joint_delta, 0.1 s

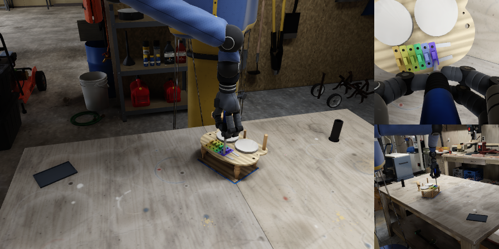R joints 87 0 -111 91 -68 -5 139, 654 209 187, 2 2 -100, 74 67 3, 11, tips 0 -19 157, 15 15 159, -15 13 159. Torso joints 897. Base. Camera 1640 345 793, -83 -24 -50, -28 96 0

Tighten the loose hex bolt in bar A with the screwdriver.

R498500499499501500499490t500515491i500487493m500490496 B500500500
